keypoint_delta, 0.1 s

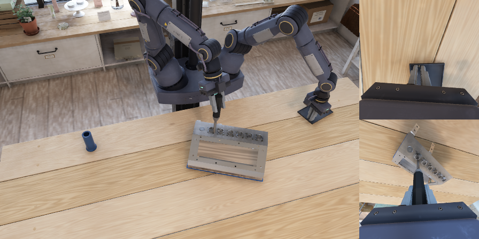R 143 820 797, 21 93 -32, 83 1 56, 28. L 623 1070 970, 0 100 0, -42 0 91, 7. Base. Camera 1092, 0 75 67, 100 1 0

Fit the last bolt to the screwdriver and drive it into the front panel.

R500501499523501518477501487 L500502500497500505501500497 B500500500
